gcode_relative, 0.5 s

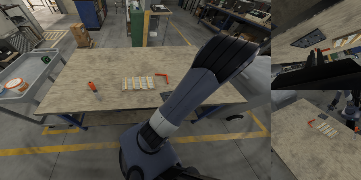R 259 -300 77, 66 -40 -64, 52 86 0, 10. Base. Camera 7 121 688, 55 -25 -80, -42 -91 0

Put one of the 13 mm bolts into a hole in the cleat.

G91 G1 X6.7 Y-5.4 Z-30.6
